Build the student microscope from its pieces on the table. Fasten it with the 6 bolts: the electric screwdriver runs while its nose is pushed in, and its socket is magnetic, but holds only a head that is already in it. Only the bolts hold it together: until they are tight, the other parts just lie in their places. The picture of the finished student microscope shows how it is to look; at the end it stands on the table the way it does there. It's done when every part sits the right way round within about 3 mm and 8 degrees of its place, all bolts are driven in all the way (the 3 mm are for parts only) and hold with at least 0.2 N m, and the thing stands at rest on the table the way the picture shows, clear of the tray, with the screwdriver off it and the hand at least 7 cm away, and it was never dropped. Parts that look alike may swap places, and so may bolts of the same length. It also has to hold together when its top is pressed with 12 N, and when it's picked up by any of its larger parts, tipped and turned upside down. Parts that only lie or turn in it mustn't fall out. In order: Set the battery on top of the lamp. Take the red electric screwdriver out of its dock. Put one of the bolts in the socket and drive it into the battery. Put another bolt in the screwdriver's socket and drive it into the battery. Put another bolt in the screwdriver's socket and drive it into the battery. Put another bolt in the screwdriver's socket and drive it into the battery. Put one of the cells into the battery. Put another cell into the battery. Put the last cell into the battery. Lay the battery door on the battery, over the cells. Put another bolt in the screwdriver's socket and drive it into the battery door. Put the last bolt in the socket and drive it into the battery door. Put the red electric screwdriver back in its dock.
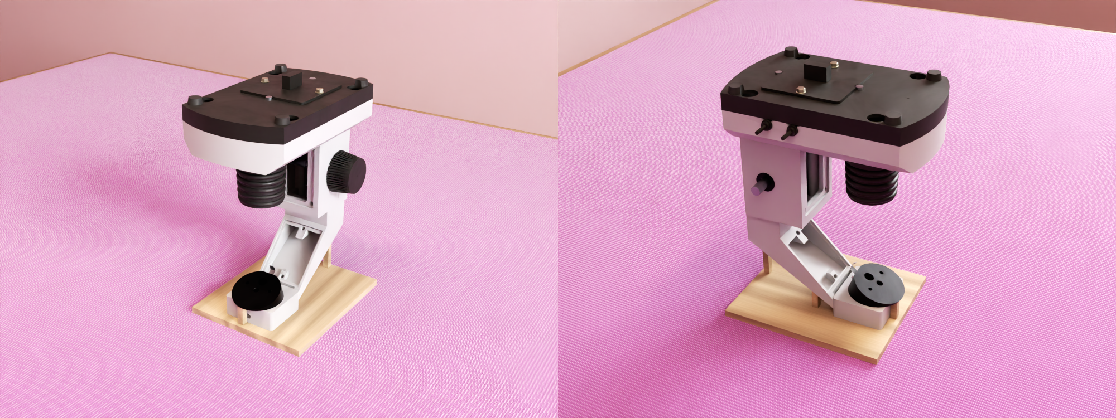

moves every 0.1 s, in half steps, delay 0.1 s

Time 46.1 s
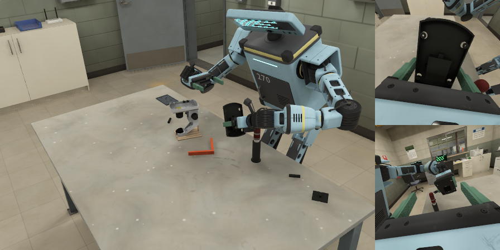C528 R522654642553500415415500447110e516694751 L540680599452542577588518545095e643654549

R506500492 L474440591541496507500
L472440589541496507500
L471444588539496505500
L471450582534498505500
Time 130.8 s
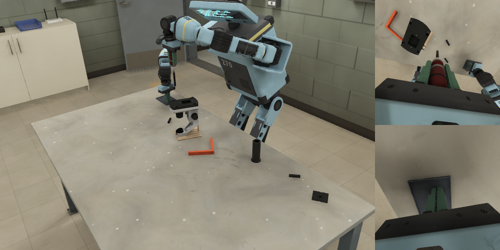C528 R455739789500600501422500437002e472649855 L473644705501600500447500585031e535606663

R502470493500510500500
R502464482500524500500
R502464466500538500500
R503468455500550500500
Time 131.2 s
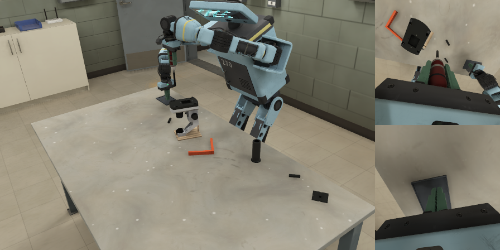C528 R455732786500600500415500447002e472647856 L473644705501600500447500585031e535606663

R503472449499558501500
R504472445499564501500
R506472444499566499500e474500459
R505472442497566497500
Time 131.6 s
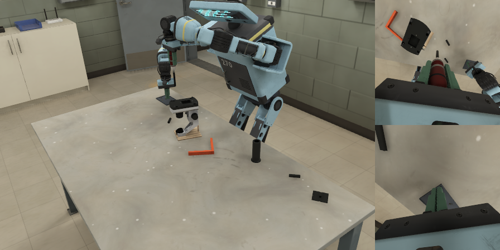C528 R456726775500600500401500489002e468649849 L473644705501600500447500585031e535606663

R505472442493566493500
R508474440487566488500
R508472440480566480500
R509472438476566476500
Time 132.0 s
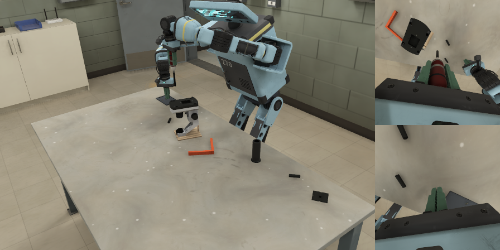C528 R457720762505600492407508537002e463649842 L473644705501600500447500585031e535606663

R508472437476564470500e496500496
R508470434475564466500
R506468435477562462500
R508468437481560458500
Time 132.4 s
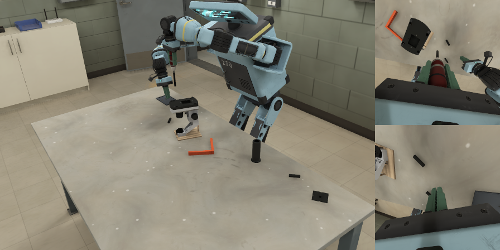C528 R459713748519593469439536571002e463650840 L473644705501600500447500585031e535606663

R509468438483558454500
R509466438483556451500
R509466438486554448500
R512466438489550446500e497510484
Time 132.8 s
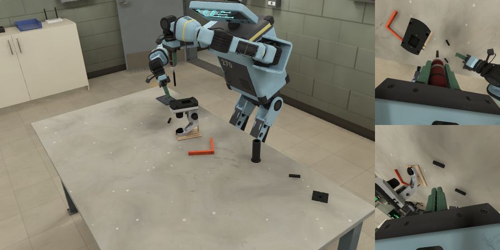C528 R461706735532579448490558581002e462652838 L473644705501600500447500585031e535606663

R515464441491546441500
R519464443492544437500
R526464445492540434500
R527460446494536433500
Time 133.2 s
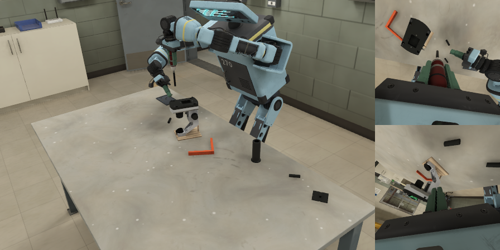C528 R464699722542559431543554572002e461656835 L473644705501600500447500585031e535605663

R530460449495532432500
R531462451497528433500
R528464453498522435500e500526482
R523466460498516443500
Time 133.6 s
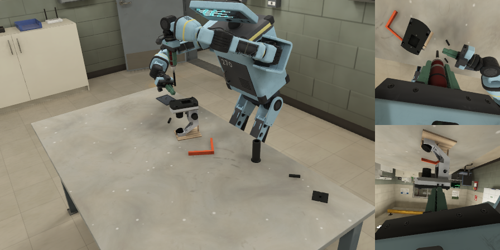C528 R471690711548534419579524557002e462662831 L473644705501600500447500585031e535605663

R517476471498510456500e506530486
R511484482499506472500
R505494493499504487500
hold
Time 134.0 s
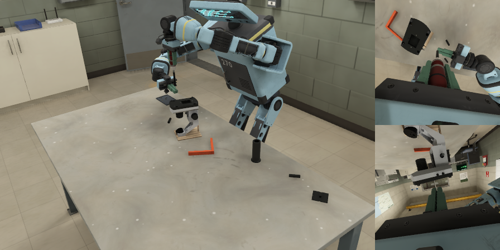C528 R474686706550519415586500551002e462667827 L473644705501600500447500585031e535605663

hold
hold
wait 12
L501502501
L503506503
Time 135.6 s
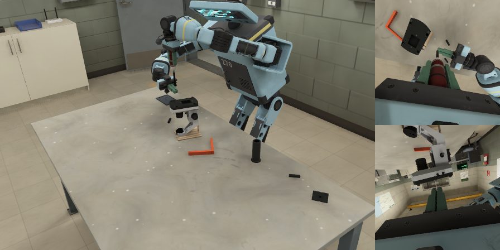C528 R474686706550519415586500551002e462667828 L473644705501600500447500585031e535606663

L503510503
L501510501
L501508501
L501506501
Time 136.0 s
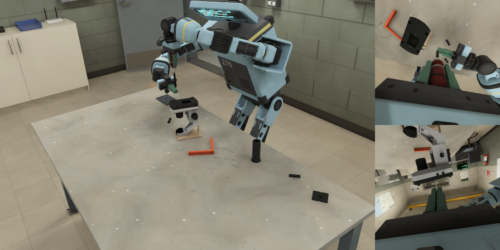C528 R474686706550519415586500551002e462667828 L473647706501600500447500585031e534607662

R500498500 L501508501
L500508500
L500508500
L500508500
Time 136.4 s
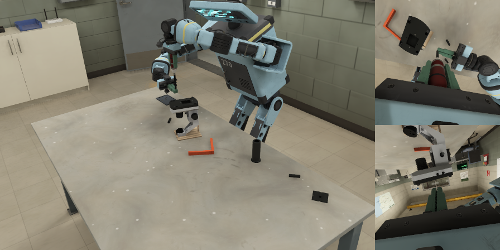C528 R474685706550519415586500551002e462667828 L473648706501600500447500585031e534607661

L500508500
L500498500
hold
hold
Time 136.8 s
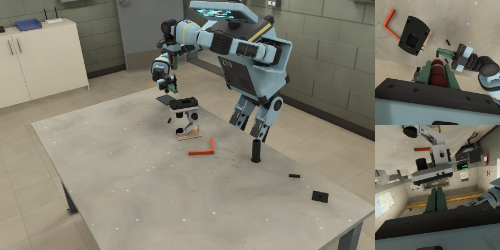C528 R474685706550519415586500551002e462667828 L473649706501600500447500585031e534608661

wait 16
L501500501
L503502503
L500502503
L497500500
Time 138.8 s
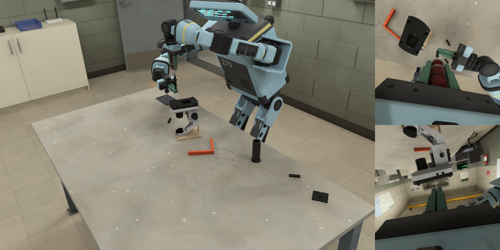C528 R474686706550519415586500551002e462667828 L473649706500600500447500585031e534608661

L499500499
L500500497
L503500497
L504502499500496500500
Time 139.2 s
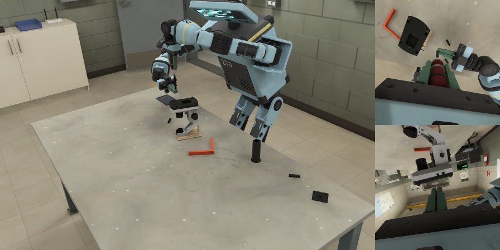C528 R474686706550519415586500550002e462667828 L473649706501600500447500585031e534608661

L503502500500474500500
L500502500500448500500
L499502501500432500500
L500502500500430500500
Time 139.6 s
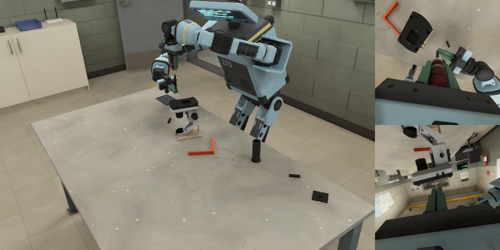C528 R474686706550519415586500551001e462667828 L473649706500600501431500573031e535608660

L500502500500430500500
L500500500500430500500
L500502500500430500500
L500502500500430500500e507484502
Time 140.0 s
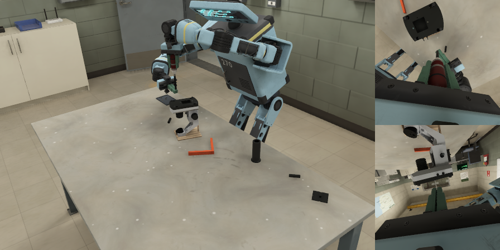C528 R474686706550519415586500551001e462667828 L473649706500600500404500528031e535606661

L500502500501430501500
L500500500500434500500
hold
L500500500500500500500
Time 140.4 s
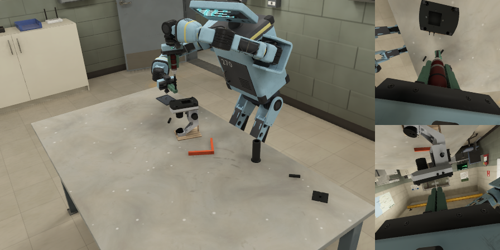C528 R474685706550519415586500551002e463667828 L474650705501600501402501478031e536603661

L500502500500512503500
hold
L500500500
hold
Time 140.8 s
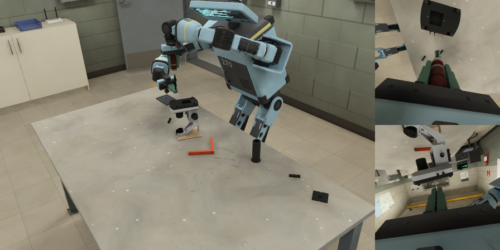C528 R474686706550519415586500550002e463667828 L474650706500600501402500479031e536603661

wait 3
L500500500500502500500
L500500500500524500500
L500500500500550500500
L500500500500566500500
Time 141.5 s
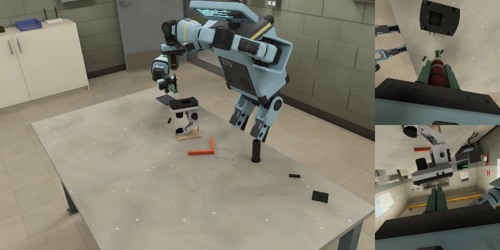C528 R474686706550519415586500550002e463667828 L474650706500600500401500486031e536603661

L499500501500570500500
L499500501500570500500
L499500501500570500500
L500500500501570501500e499506499
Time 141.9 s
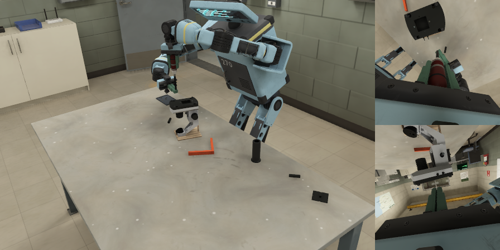C528 R474686706550519415586500551001e463667828 L473650706501600500406500535031e535606661

Re500502500 L500500500500570500500
L500500500500570500500
L499494501500568500500
hold
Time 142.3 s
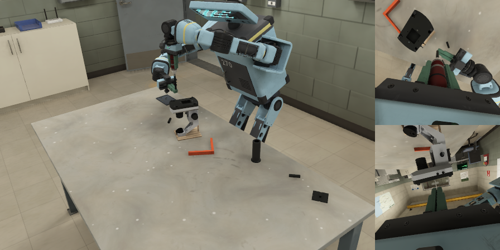C528 R473684706549519415586501550001e462667828 L473649706500600500437500577031e535606661

L500502500500502500500
L501500501500490500500
L501500501500494500500
L500500500
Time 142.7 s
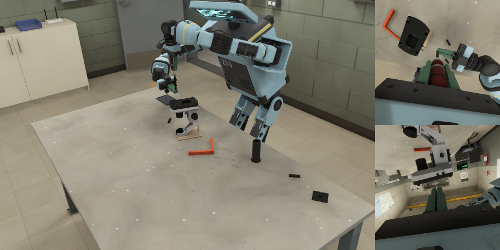C528 R474686706550519415586500551002e462667828 L473650706501600500447500585031e534608661

hold
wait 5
L500496500
L500494500
hold
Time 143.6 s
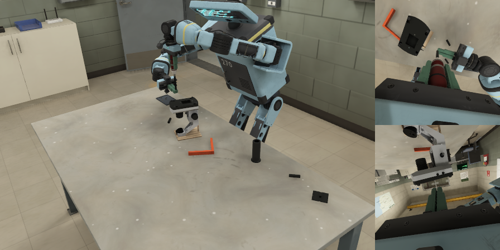C528 R474685706550519415586500551002e462667828 L473650706501600500447500585031e534608661

hold
hold
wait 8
R500502500500500500515
R500502500500500500512
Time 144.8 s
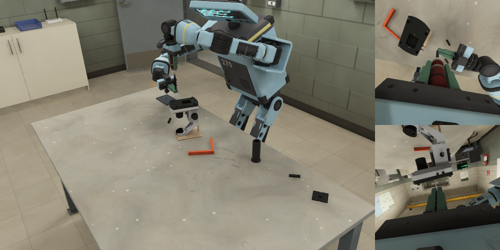C528 R474685706550518415586500551002e463667828 L473650706501600500447500585031e534608661

hold
hold
hold
hold
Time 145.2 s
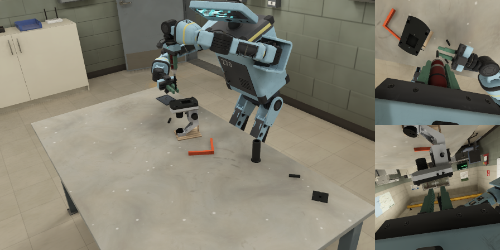C528 R474686706550518415586500551015e463667828 L473649706501600500447500585031e534608661

hold
R500498503
R497498505e504504504 L501496499
R491498516501500504500e506508513 L506490497
R486500529501498510500 L510486493
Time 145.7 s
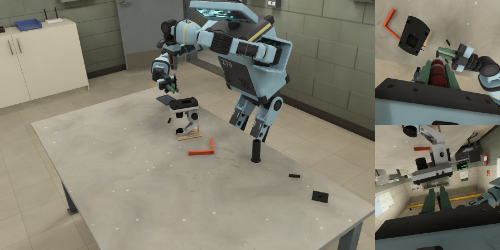C528 R473685706550518415586500551014e463668828 L473649706501600500447500585031e534608661

R482504543500494521500 L525484483
R482508549501490537503 L543484470
R487520552501484555500 L562492455
R490528552501478567494 L571502447500500500500
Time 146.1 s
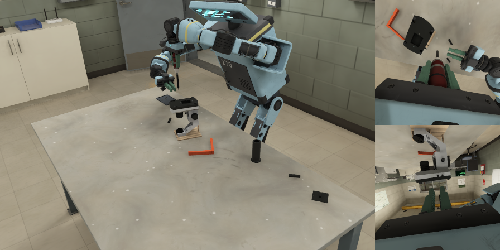C528 R470686715549527417583514554017e464665834 L478647702501600500447500585031e538606656

R490532552503474570500 L564514451
R489532553505470571500 L550524463500500500500
R490532555505464568500e502468520 L530528479
R490530555506458567500 L515524489
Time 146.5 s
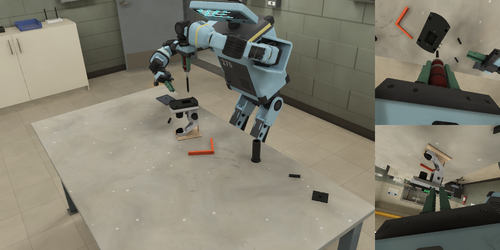C528 R468693726543552427555549567011e465659840 L492649692500600500447500585031e548608642

R488530556509454564500 L506514497
R488532556511452560500
R488530556512450556500
R488528556514446555500
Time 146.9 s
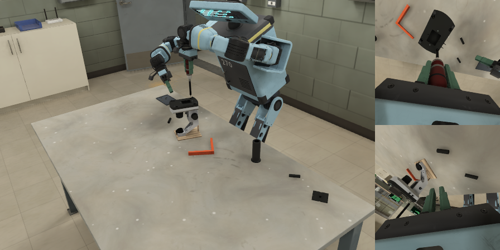C528 R465699738534575443502560580011e465654844 L494653691500600500447500585031e550610639

R488526556516442550500
R488526559519440548500
R488526559522438542500e497486500
R487524557523436538500
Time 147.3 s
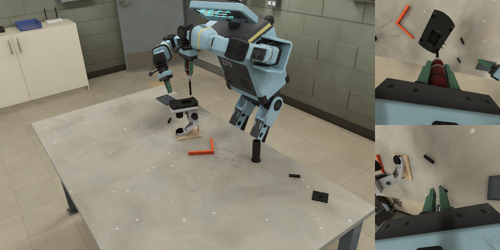C528 R463705750522591464448541575011e466652845 L494653691500600500447500585031e550610639

R487524557525434534500
R488526556525434531500
R487524555523434525500
R487522555519434518500
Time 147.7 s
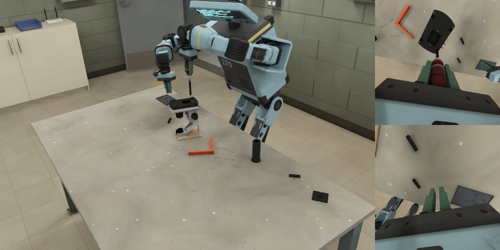C528 R460711762507599488411512544011e465650845 L494653691500600500447500585031e550610639

R489522553512432511500
R492522551507432505500
R493522549501432501500
R493522549500432500500
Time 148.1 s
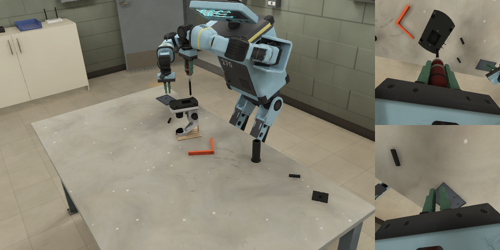C528 R457716774501600500400501496011e468650850 L494653691500600500447500585031e550610639

R494524551500432500500
R493524549500432500500
R493522549500432500500
R492520551500432500500
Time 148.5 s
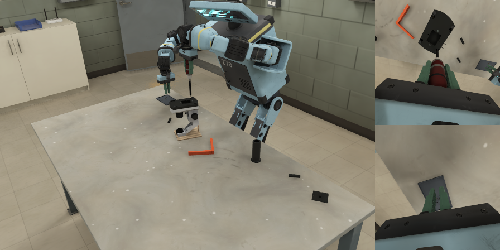C528 R456721784501600500415500448011e474648858 L494653691500600500447500585031e550610639

R492520551500432500500
R492524548500432500500
R493526544499438501500
R495528539500448500500
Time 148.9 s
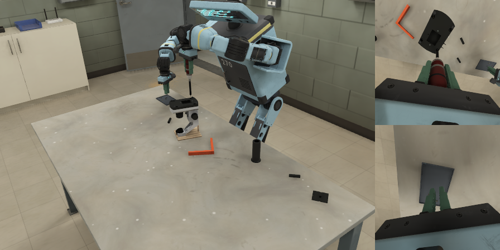C528 R454725795501600500451500413011e479645864 L494653691500600500447500585031e550610639

R496534528500462500500
R496538517500476500500
R498532507500488500500
R500522503
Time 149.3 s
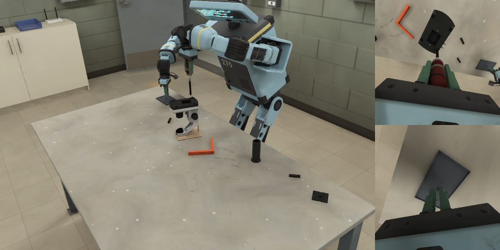C528 R453732801501600500478500402011e481645866 L494653691500600500447500585031e550610639

R500512500
hold
hold
hold
